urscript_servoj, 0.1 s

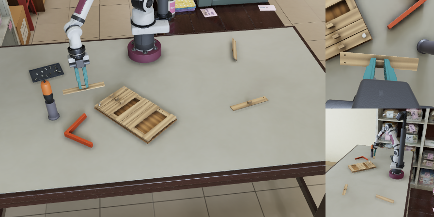R joints 44 36 98 0 47 -77, 345 -286 100, 17 3 -99, 21 -98 1, 17. Camera 1654 -99 1130, -73 8 -67, 12 99 -1
servoj([0.7650, 0.6320, 1.7145, -0.0022, 0.8148, -1.3454])
rq_move(202)

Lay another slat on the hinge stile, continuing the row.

servoj([0.6570, 0.6038, 1.7697, 0.0259, 0.8001, -1.3976])
rq_move(255)
